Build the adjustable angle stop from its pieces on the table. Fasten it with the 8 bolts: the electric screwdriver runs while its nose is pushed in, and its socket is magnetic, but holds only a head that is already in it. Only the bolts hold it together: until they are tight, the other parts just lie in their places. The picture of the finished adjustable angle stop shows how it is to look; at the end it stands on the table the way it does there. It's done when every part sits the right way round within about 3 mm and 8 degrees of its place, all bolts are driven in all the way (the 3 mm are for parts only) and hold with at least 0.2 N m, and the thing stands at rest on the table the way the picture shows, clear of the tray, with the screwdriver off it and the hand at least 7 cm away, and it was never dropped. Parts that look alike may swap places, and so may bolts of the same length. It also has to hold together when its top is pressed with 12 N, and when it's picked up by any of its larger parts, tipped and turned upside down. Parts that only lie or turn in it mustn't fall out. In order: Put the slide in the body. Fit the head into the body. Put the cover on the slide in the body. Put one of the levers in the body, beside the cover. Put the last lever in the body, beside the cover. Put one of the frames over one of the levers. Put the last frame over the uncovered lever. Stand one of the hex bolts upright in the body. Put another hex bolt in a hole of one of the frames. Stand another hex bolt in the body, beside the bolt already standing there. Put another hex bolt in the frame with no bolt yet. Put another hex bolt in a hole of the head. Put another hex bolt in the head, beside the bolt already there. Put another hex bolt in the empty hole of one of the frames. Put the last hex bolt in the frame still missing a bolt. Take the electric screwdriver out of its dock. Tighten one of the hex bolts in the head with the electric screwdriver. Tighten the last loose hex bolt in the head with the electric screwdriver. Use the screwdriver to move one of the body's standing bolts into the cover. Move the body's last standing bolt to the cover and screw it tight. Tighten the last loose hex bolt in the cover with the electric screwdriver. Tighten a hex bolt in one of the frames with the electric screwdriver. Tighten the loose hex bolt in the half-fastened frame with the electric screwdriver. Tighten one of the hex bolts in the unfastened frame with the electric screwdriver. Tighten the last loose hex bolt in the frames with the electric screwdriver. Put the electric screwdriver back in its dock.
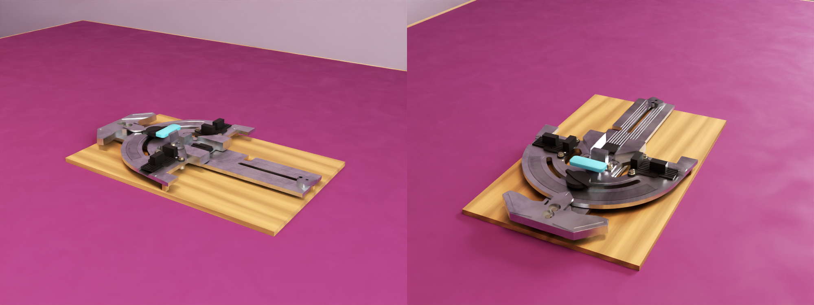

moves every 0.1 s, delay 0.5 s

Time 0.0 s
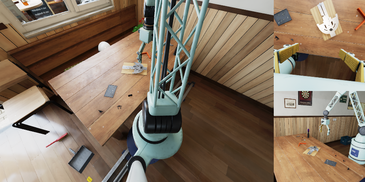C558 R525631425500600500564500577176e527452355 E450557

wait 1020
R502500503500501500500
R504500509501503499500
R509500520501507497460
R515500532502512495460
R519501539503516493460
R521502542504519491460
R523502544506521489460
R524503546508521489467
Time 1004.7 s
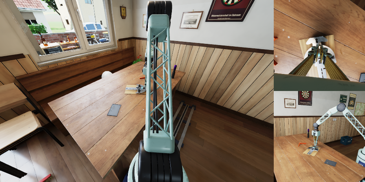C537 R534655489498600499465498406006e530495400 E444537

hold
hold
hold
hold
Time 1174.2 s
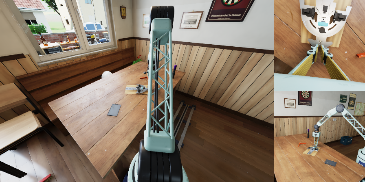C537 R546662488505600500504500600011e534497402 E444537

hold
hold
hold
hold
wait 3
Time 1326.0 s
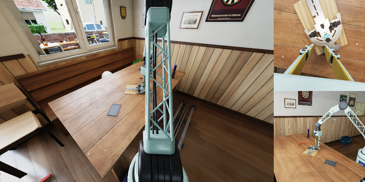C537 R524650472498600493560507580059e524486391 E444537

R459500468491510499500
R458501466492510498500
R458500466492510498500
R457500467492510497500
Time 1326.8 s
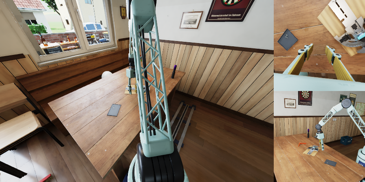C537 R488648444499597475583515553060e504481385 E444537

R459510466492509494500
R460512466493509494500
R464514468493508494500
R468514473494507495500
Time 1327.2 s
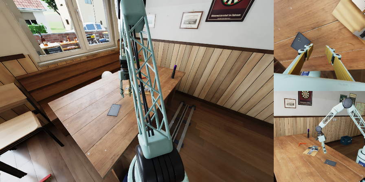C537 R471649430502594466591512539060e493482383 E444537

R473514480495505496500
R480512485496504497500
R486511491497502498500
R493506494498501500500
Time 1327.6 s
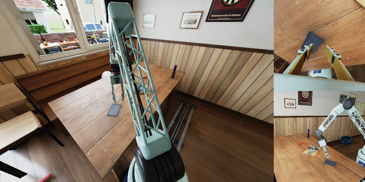C537 R454653415507590457596505526060e478486383 E444537

hold
hold
hold
hold
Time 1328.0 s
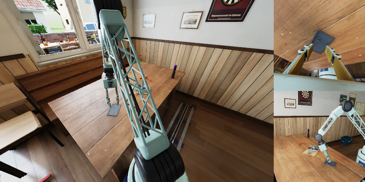C537 R445659408511587452598499521060e469492384 E444537

hold
hold
hold
hold
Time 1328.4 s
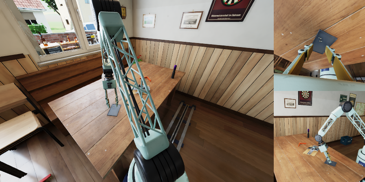C537 R445659408510587452598500520060e469492385 E444537

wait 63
R500501501500501500460
R500503501500502500460
R500506502499503500460
R500507503500504500473
R501508503500505500500
R501507502500505500500
R500507502500503500500
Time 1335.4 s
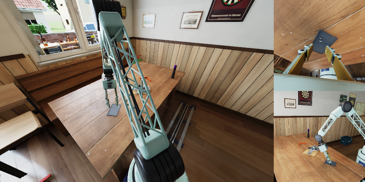C537 R444660408509587451598500519052e469493385 E444537

R500504501
R500503500
R500504500
R500504500
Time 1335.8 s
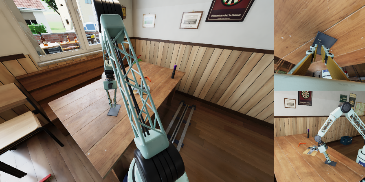C537 R445663409507587450599500513017e470495388 E444537

R500503500
R500502500
hold
R500501500500500500491
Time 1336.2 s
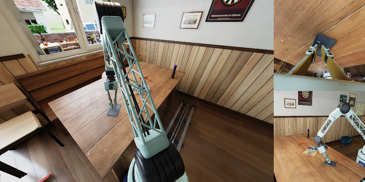C537 R445665410506586450599500511017e470496389 E444537

R500501500500500500491
R500501500500500500491
hold
R500501499500500500494
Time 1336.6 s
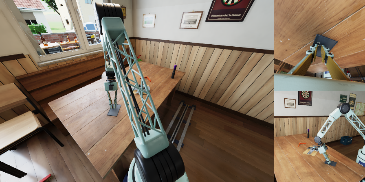C537 R445666410506587450599500511017e470497390 E444537

R500500499500500500492
hold
hold
hold
hold
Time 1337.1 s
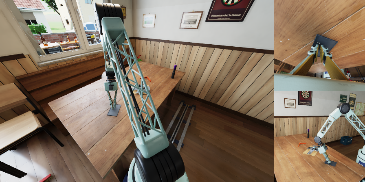C537 R445666409506587450599500511000e470497390 E444537

hold
hold
hold
hold
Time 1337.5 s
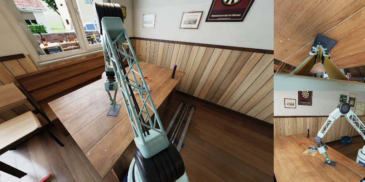C537 R445666409506587450599500511000e470497390 E444537

hold
hold
hold
hold
R500500500500500500518
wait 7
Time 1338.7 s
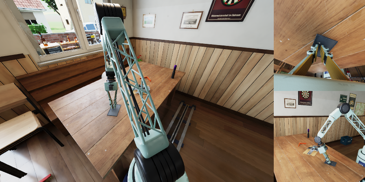C537 R445666410506587450599500511017e470496390 E444537

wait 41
R500499499
R501493499
R501487499500500500540
R499483500501500501540
R498485500501500501540
R499493501500500500540
R500502502499500499500
R500504501
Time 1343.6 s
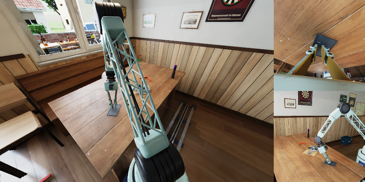C537 R445664409506587450599500511018e471494388 E444537

R500501500499500500500
hold
hold
hold
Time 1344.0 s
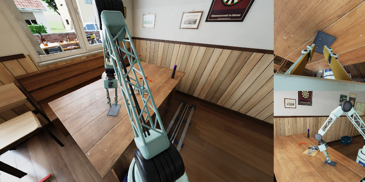C537 R445659409505587452599501511056e472492386 E444537

hold
hold
hold
hold
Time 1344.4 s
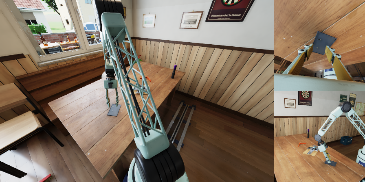C537 R445660410505587450599500511060e472493387 E444537

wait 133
R500498498
R500494494501501500500
R499492487
R497496478501502500500
R496503477500502500500
R498506483499501500500
R499507492498501500500
R500504497
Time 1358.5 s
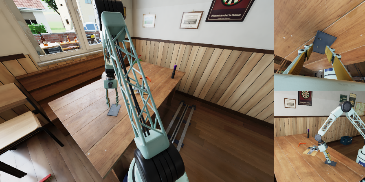C537 R445658408505587451599500510060e472490384 E444537

hold
hold
hold
hold
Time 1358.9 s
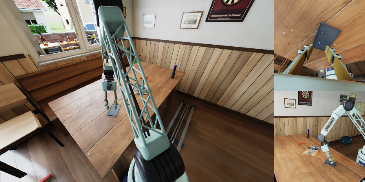C537 R443659399504587451600500509060e471489382 E444537

hold
hold
hold
hold
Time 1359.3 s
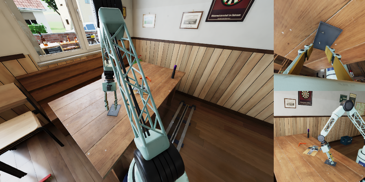C537 R443660399504587450600500508060e471489382 E444537

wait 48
R500501500500500500460
R500503500500500500460
R500505500500500500460
R500505500500500500460
R500502500500500500468
R499503500
R499506500
R499508500500501500500
R500505499
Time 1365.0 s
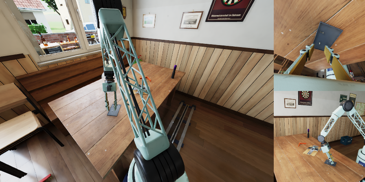C537 R443662399504587450600500508028e470490383 E444537

R500504500
R500504500
R500504500
R500503500
